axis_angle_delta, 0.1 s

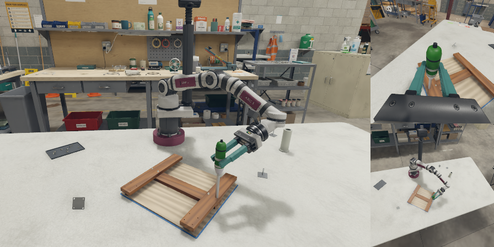R 527 119 934, 32 -86 -40, -94 -35 0, 31. Camera 1093 -66 1278, -92 13 -36, 13 99 2

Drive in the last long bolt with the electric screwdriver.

position: 0.0 0.0 -0.3; rotation: 0.80 0.02 -0.60 0.2; gripper: 0.0
